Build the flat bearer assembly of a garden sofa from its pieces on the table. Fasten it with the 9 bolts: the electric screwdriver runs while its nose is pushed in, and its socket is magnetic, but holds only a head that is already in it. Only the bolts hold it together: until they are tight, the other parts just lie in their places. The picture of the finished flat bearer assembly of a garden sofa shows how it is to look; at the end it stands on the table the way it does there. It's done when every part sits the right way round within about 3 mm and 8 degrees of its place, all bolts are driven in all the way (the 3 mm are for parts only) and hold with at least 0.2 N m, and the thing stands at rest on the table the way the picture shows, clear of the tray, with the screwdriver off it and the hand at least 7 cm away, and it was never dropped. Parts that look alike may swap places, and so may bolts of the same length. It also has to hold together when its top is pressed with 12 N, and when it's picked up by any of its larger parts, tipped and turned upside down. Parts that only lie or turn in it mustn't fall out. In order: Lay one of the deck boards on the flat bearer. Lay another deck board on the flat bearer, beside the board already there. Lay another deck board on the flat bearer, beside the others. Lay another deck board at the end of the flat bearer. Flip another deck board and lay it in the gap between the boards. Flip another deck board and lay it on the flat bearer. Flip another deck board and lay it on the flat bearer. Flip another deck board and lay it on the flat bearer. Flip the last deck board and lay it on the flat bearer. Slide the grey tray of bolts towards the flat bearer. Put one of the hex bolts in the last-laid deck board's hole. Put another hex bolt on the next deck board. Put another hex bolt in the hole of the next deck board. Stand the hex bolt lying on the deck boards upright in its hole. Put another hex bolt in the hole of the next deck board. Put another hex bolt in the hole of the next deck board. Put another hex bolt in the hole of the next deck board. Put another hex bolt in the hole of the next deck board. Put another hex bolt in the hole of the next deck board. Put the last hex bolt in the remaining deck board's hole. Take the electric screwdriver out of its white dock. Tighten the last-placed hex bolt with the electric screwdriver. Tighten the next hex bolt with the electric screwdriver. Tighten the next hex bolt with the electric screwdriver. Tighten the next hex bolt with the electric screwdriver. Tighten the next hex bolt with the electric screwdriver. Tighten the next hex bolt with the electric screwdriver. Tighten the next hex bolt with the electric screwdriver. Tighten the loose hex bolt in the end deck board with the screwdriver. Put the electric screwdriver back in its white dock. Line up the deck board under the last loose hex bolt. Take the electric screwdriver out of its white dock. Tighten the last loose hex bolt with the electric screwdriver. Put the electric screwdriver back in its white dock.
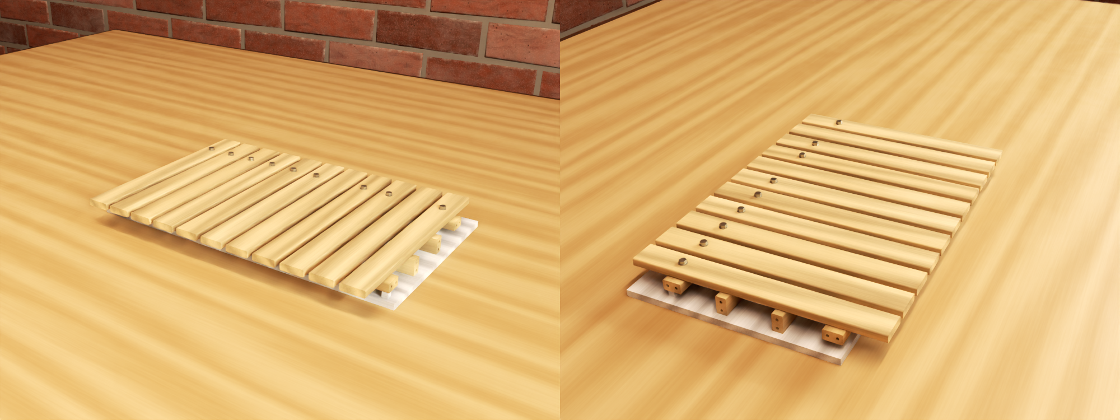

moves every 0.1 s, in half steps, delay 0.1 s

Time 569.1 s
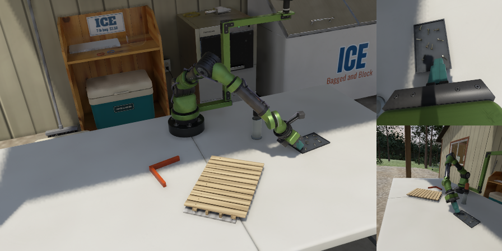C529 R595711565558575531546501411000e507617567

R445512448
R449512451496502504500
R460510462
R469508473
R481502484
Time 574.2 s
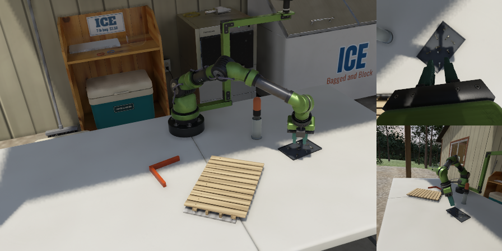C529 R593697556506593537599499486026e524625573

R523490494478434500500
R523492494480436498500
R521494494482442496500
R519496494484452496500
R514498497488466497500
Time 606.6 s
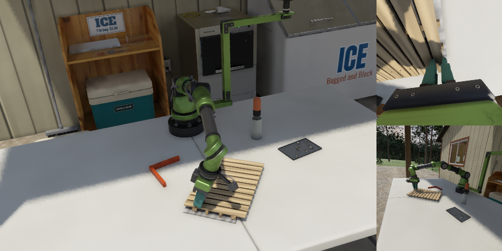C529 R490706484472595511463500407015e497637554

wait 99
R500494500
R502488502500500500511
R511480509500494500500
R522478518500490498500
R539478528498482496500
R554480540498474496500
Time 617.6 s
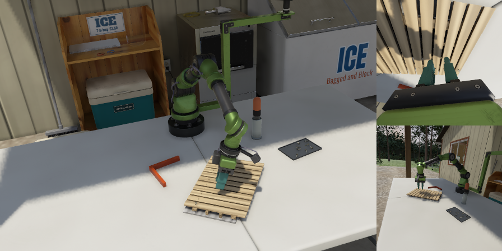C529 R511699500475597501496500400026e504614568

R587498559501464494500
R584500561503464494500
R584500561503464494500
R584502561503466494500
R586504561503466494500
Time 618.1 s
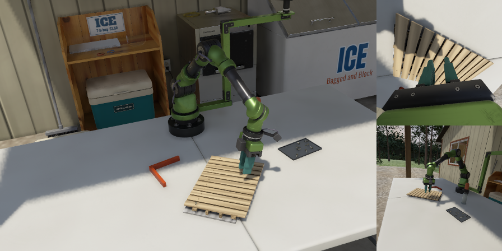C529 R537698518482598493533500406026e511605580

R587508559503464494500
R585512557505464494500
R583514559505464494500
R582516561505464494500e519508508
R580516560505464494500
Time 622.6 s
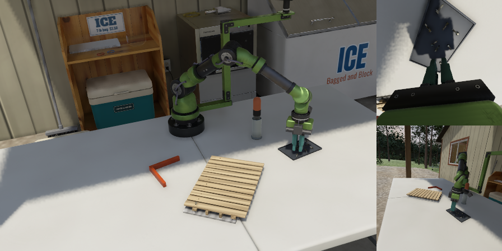C529 R591709557498600495591500458011e529614588

R502510500
R500510500
R500510500
R500510500500502500500
R500510500
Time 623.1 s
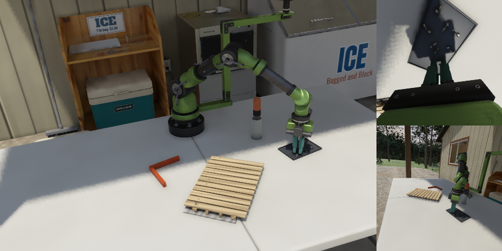C529 R591711557497600495591500458011e530616587

R500510500
R500508500
R502506500
hold
hold
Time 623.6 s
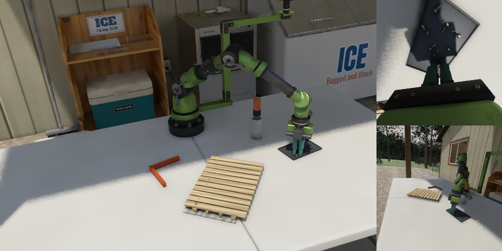C529 R591713558498600495591500458011e531617587

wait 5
R500500500500500500497
hold
hold
hold
R500500500500500500497
hold
hold
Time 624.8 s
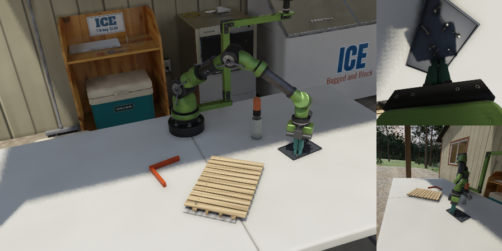C529 R591713557498600495591500458006e531616587

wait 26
R500494500
R498488500500498500500
R490480497502494498500
R477472492506486497500
R459468484514476497500
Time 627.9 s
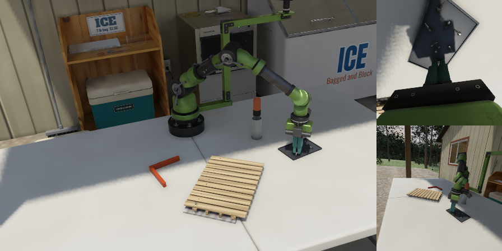C529 R589709557499600497593500463006e527613586

R442470476520466496500
R427474471527454495500e433490449
R415476465530448497500
R409478463532446499500
R407478463534444503500
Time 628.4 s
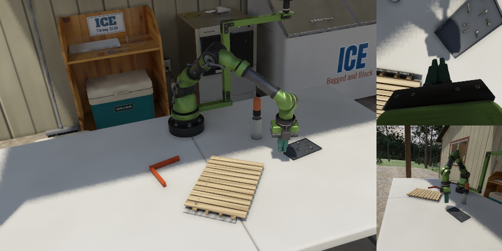C529 R571702549499598519600501499006e514611577

R405482462533442507500
R403486462531442509500
R401486460531444513500
R400486460528444517500
R398488458526442521500
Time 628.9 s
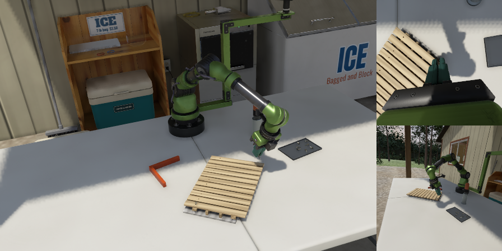C529 R545697539475588541586501551006e507618567

R396490453526442523500
R398492454523442526500
R398492454519442528500
R399494450515442532500
R399496446513442533500e502500500
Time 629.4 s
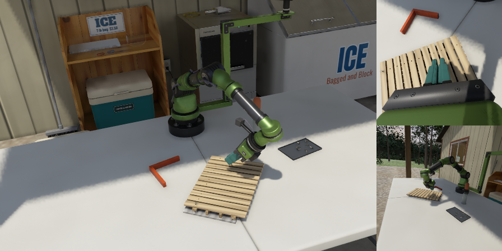C529 R516695526436569535548501588006e511625564

R401496442509440533500
R403498440507442533500
R417498445503448530500
R432500455501456526500
R453500467500466520500
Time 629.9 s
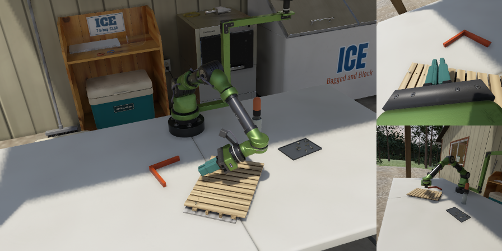C529 R490694510409542496496500600006e509622565

R472500479499478512500
R487500489
R496500496500496502500
hold
hold
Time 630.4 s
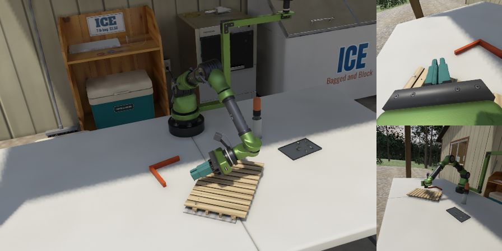C529 R486694507408537487485500599006e508621565

hold
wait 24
R500502496
R501504490
R502506478
R505506466
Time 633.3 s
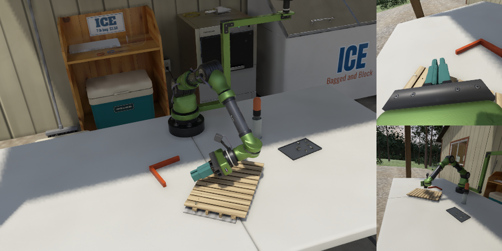C529 R486695506408537487486500599006e509622565

R506510462
R506510460e500536482
R506510458
R506510458498500500500
R505510468
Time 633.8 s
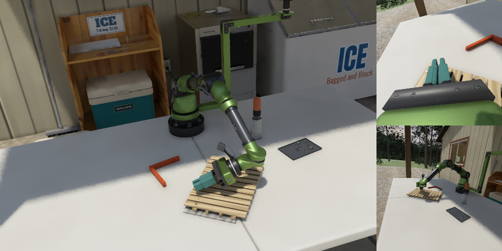C529 R488697495408537487486500599006e510632560

R504508480
R503508490
R502510498
R502510500
R502510502
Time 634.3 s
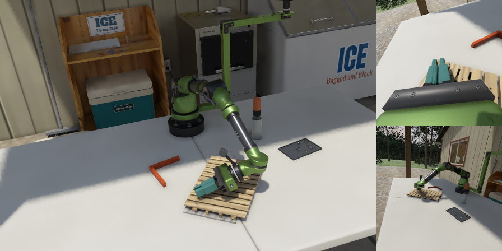C529 R489700491408537487486500599006e511639558

R502508502
R500506502
hold
R500502500
hold
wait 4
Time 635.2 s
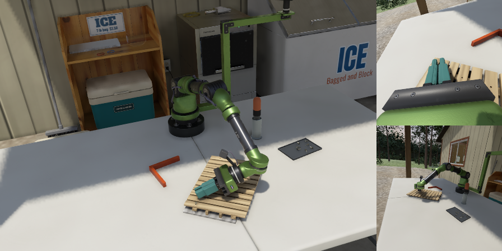C529 R489701492408537487486500599006e512639558

hold
R500504500
R500506502
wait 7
R500506502502500498509
hold
hold
hold
hold
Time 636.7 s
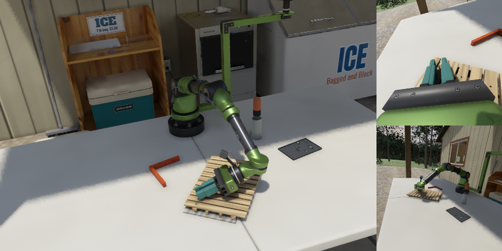C529 R489702492408537487486500599015e511639558

hold
hold
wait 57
R502494500
R510488505501500494511
R522484516502500484500
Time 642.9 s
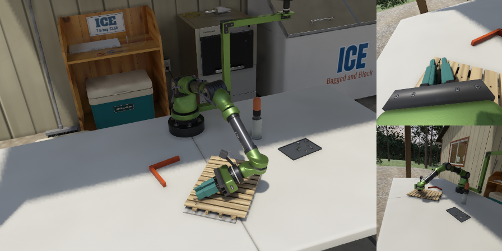C529 R489701492408538487486500599015e511638559

R535484528501502474500
R554488542500508464500
R567492553498516456500
R575496558497528451500e471460509
R577498558495542451500
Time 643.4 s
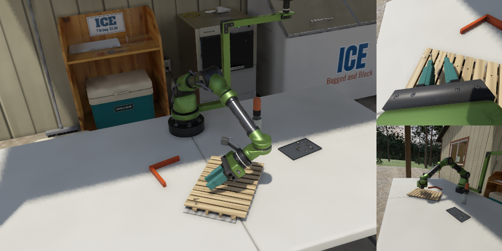C529 R501698501421561491492504600026e507625562

R573500558492554455500
R569502555490562459500
R565504551486566462500
R563504549481568464500
R560502544479568468500
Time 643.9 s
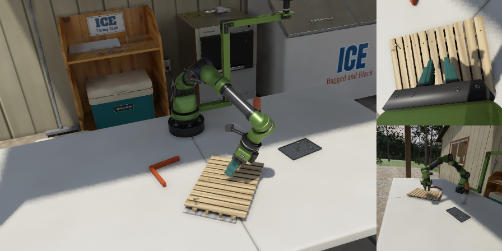C529 R520698516455588515543507590026e500619563

R558502540477568474500e460466516
R559502538476570478500
R558502540476572481500
R558502540477574488500
R558502540481574492500
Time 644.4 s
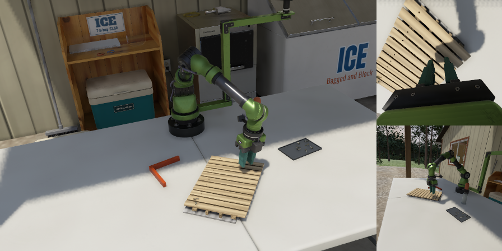C529 R538699529489599510593506537026e492607570

R556502540486574495500
R556504542496576496500
R554504544506576497500e524502504
R556504546513574495500
R558504548519574492500
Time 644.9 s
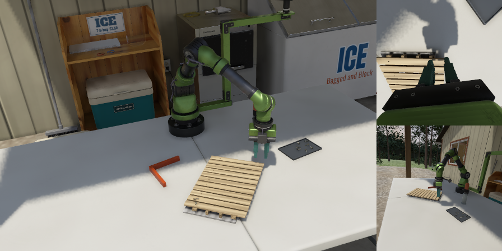C529 R554700541499600509594504467026e499605574

R559504548521574488500
R558506546522572484500
R560506546522570480500
R564506545523566474500
R570508547523562470500e481504490
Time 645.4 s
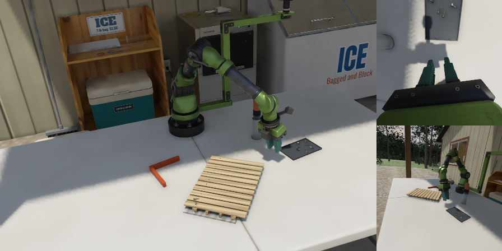C529 R570702554524594522553506416026e499605575

R577508550522556464500
R583508555518548460500
R587510559517536455500
R586508561515524455500
R577506556512512459500
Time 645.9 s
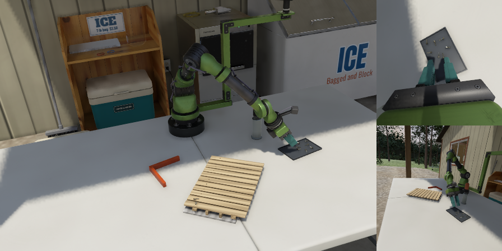C529 R592704569565574519515512402026e495615565

R564504545508506465500
R545502531505502472500
R526500519502500482500
R513498509
hold
